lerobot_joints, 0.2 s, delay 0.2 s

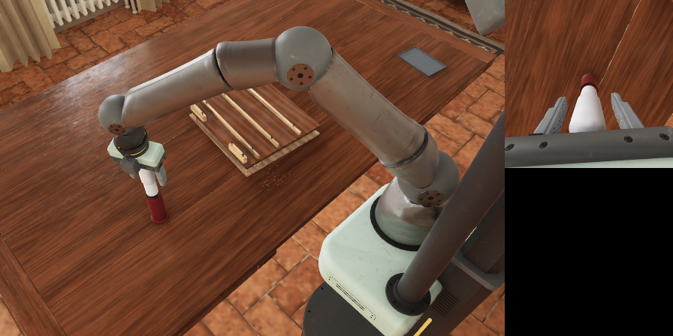R joints -39 41 5 78 -11 63 108, 509 384 173, 6 -10 -99, -87 -49 0, 64. Torso joints 488. Base. Camera -118 625 963, 47 -43 -77, -68 -74 0
{"j1.pos": -38.7, "j2.pos": 41.4, "j3.pos": 4.8, "j4.pos": 78.2, "j5.pos": -11.4, "j6.pos": 62.6, "j7.pos": 108.2, "grip.pos": 58, "t1.pos": 488.1, "forward.pos": 0.0, "left.pos": 0.0, "turn_left.pos": 0.0}

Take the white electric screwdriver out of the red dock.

{"j1.pos": -38.7, "j2.pos": 41.5, "j3.pos": 4.8, "j4.pos": 78.3, "j5.pos": -11.4, "j6.pos": 62.4, "j7.pos": 108.2, "grip.pos": 22, "t1.pos": 488.1, "forward.pos": 0.0, "left.pos": 0.0, "turn_left.pos": 0.0}
